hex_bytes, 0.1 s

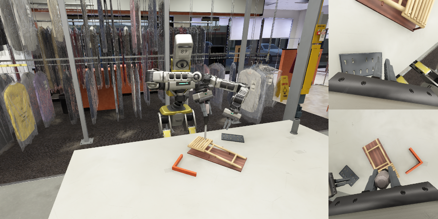R 233 362 937, 25 92 -29, -78 1 -63, 27. L 411 539 1121, -35 93 -10, -83 -26 49, 8. Base. Camera 630, -1 34 94, 100 2 0

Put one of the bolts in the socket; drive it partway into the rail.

8048758447F68197F9FF37BC7C28448E475C729EB1800800800
